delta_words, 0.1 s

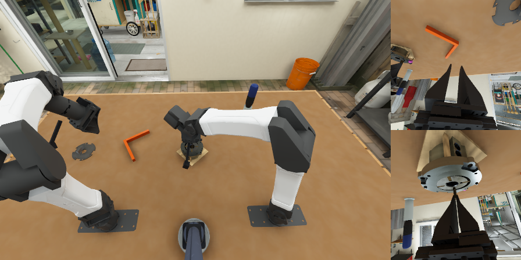R -16 561 438, 1 72 69, -100 1 0, 4. L -394 473 412, 30 87 39, -79 0 61, 20. Camera 1403, 0 75 66, 100 0 0

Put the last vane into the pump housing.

R down 7 near 1 tipaway 3 close 3 L right 0 tipaway 0
